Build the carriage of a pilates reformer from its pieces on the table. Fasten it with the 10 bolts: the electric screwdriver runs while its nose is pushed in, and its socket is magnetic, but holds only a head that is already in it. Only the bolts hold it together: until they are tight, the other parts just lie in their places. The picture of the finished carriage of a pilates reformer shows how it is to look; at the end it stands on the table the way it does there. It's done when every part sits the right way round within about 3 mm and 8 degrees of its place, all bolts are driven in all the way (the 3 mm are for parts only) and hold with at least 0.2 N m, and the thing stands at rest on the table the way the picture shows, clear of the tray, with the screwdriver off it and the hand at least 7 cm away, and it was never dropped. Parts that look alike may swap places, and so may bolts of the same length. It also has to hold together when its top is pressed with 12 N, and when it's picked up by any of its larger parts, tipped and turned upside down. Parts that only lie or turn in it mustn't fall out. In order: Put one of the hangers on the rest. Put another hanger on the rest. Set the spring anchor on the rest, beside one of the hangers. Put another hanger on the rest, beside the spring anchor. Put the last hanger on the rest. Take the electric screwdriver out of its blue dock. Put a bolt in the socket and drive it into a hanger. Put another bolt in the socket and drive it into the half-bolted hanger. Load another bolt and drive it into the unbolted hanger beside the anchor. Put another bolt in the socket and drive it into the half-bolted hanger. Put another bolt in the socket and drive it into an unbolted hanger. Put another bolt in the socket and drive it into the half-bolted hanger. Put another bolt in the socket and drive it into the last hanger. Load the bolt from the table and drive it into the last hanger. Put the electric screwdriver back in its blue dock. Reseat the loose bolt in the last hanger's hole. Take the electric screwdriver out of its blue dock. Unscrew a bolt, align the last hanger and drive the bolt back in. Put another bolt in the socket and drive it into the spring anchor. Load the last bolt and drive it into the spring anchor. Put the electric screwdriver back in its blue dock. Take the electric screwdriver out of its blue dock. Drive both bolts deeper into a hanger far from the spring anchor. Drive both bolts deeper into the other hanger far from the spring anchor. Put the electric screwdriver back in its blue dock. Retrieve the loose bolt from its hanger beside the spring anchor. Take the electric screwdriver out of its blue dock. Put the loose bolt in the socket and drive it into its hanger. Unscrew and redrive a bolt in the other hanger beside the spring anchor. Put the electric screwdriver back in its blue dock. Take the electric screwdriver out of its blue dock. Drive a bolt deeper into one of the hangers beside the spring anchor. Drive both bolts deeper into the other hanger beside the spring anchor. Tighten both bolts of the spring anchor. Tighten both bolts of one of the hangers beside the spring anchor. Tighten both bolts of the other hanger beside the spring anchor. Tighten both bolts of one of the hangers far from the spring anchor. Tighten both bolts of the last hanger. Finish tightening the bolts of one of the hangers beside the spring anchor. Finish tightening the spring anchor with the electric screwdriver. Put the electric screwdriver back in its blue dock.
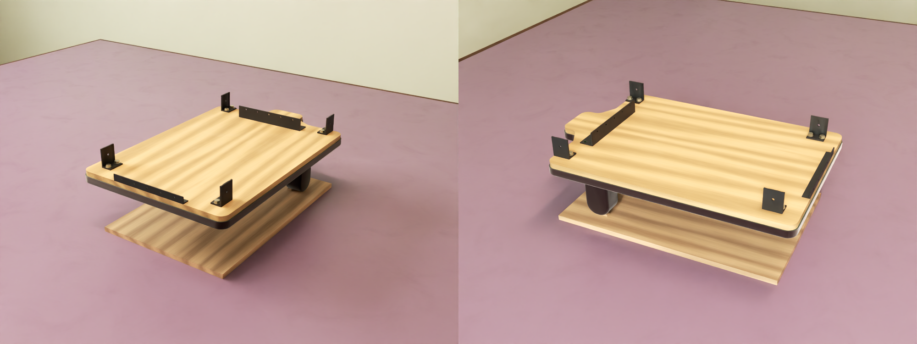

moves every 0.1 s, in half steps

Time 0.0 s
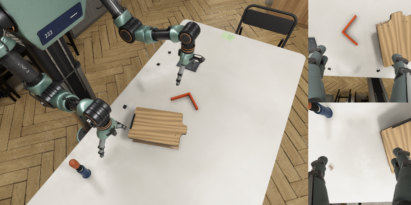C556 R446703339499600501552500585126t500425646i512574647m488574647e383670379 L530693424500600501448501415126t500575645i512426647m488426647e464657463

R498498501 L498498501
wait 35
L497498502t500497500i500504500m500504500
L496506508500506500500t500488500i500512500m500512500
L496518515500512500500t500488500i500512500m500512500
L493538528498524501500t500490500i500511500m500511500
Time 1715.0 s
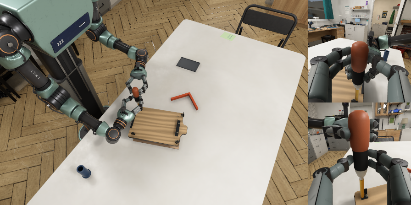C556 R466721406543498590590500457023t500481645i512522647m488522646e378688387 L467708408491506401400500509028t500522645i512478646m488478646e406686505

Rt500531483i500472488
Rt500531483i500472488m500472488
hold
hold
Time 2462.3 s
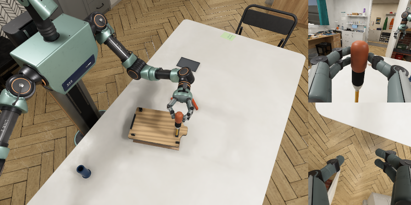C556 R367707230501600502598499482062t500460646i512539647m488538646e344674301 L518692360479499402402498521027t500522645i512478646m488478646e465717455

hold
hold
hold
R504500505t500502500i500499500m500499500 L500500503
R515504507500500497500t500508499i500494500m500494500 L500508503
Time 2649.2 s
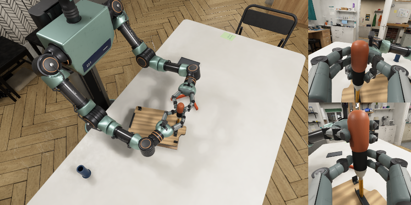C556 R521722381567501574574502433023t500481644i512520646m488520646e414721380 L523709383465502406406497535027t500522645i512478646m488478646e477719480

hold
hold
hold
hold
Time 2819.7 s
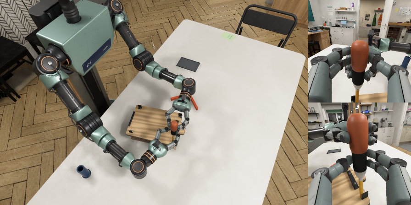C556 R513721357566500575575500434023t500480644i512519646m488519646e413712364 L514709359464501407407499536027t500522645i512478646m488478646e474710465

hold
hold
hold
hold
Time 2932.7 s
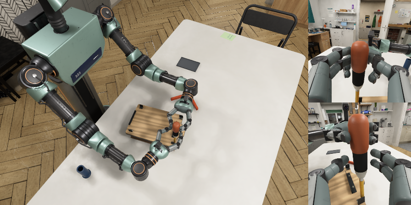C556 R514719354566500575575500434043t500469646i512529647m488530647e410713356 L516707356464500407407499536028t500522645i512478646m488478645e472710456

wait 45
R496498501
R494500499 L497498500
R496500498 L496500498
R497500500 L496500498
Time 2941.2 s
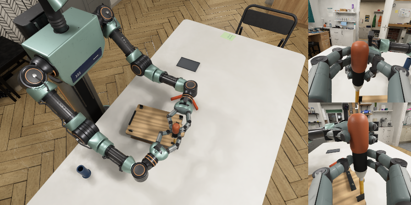C556 R514721354566500575575500434023t500481645i512520646m488520647e410712355 L516709356464500407407499536028t500522645i512478646m488478645e472710456

hold
hold
hold
hold
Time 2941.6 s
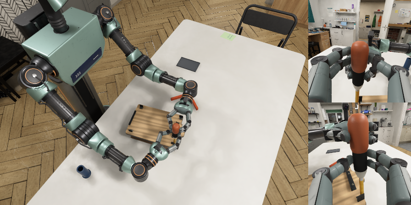C556 R514721354566500575575500434023t500481645i512520646m488520647e410712355 L516709356464500407407499536028t500522645i512478646m488478645e472710456

hold
hold
hold
hold
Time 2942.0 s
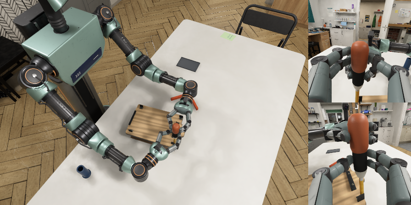C556 R514721354566500575575500434023t500481645i512520646m488520647e410712355 L516709356464500407407499536028t500522645i512478646m488478645e472710456

hold
hold
hold
hold
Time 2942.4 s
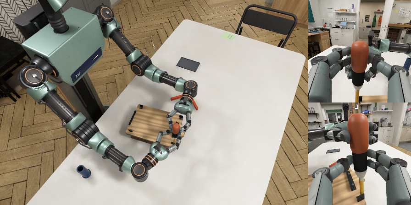C556 R514721354566500575575500434023t500481645i512520646m488520647e410712355 L516709356464500407407499536028t500522645i512478646m488478645e472710456

hold
hold
hold
hold
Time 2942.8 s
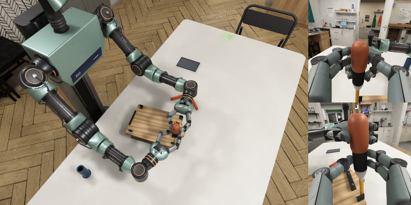C556 R514721354566500575575500434023t500481645i512520646m488520647e410713355 L516709356464500407407499536028t500522645i512478646m488478645e472710456

hold
Ri500472488
hold
hold
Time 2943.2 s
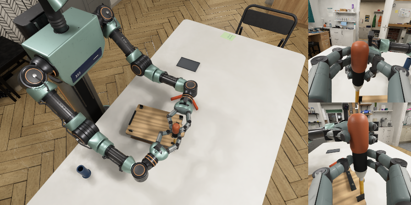C556 R514721354566500575575500434023t500481645i512520646m488520647e410713355 L516709356464500407407499536028t500522645i512478646m488478645e472710456

hold
hold
hold
hold
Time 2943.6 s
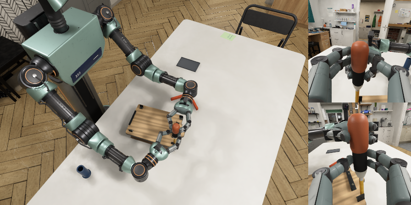C556 R514721354566500575575500434023t500481645i512520646m488520647e410712355 L516709356464500407407499536028t500522645i512478646m488478645e472710456

hold
hold
hold
hold
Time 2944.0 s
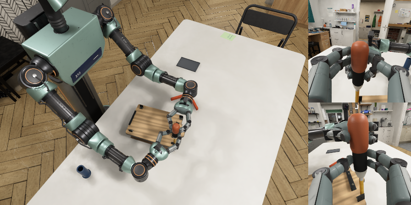C556 R514721354566500575575500434023t500481645i512520646m488520647e410712355 L516709356464500407407499536028t500522645i512478646m488478645e472710456

R497498502
R497502502 L497500502
R497506502 L497506502
R497512502 L497510502
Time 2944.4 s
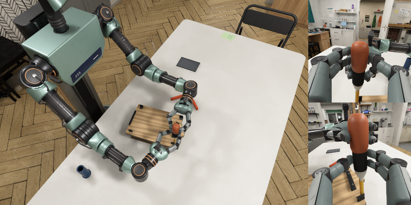C556 R514721354566500575575500434023t500481645i512520646m488520647e410712355 L516710356464500407407500536027t500522645i512478646m488478645e472710456

R497512502 L500510503
hold
R498506501498500501500
hold
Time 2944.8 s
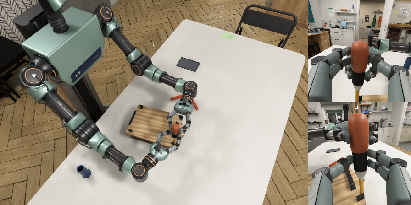C556 R514723354566500575575500434023t500481645i512520646m488520647e410712355 L516711356464500407407499536027t500522645i512478646m488478645e472710456

hold
L498500501
R497500502 L498498501
R498494501t500530484i500471487 L498492501i500526490
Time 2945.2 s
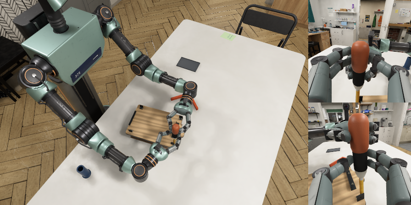C556 R514723354566501575575500434023t500481644i512521647m488521647e410712355 L516711356464500407407499536027t500523645i512479646m488479645e472710456

R498490501 L498488501
R498490501 L498488501
R497490502 L497488502
hold
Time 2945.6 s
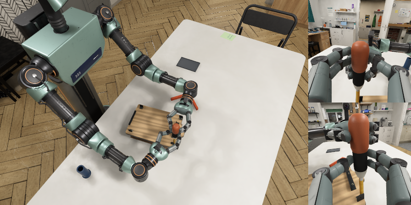C556 R514722354566501575575500434023t500481644i512521647m488521647e410713355 L516710356464500407407499536027t500523645i512479646m488479645e472710456

hold
hold
hold
hold
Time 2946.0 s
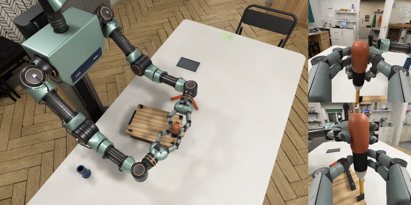C556 R514721354566501575575500434023t500481644i512521647m488521647e410713355 L516709356464500407407499536027t500523645i512479646m488479645e472710456

hold
hold
hold
R500500503500496500500t500516494i500485495m500484495 L497498502500496500500
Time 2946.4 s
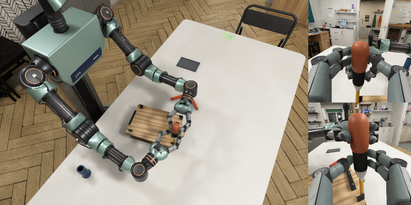C556 R514721354566501575575500434023t500481644i512521647m488521647e410713355 L516709356464500407407499536027t500523645i512479646m488479645e472710456

R500498500500490500500t500499500i500499500m500499500 L497496502500488500500
R498498501500488500500t500499500i500501500m500501500 L495496504500488500500m500525490
Rt500498500i500503500m500503500 L497494502500492500500
R498496504t500498500i500504500m500504500 Lt500468484
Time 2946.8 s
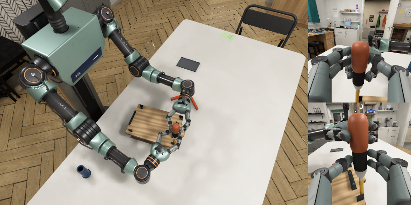C556 R514721353561500579579500439028t500478645i512523647m488523647e414708353 L516709356470500405405499530027t500523645i512479646m488478645e468714457

Rt500492500i500508500m500508500
Rt500491500m500507499 L497492502
R497494502t500493500
R497492502i500501499m500502499 L497492502
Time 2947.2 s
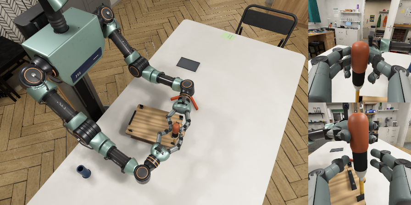C556 R514721354561501579579500439043t500470645i512530647m488530647e413708353 L516709356470500404404499530027t500523645i512479646m488478645e468714457

L498490501
R497492502
R497492502 L497492502
R497492502500502500500 L497494502500502500500
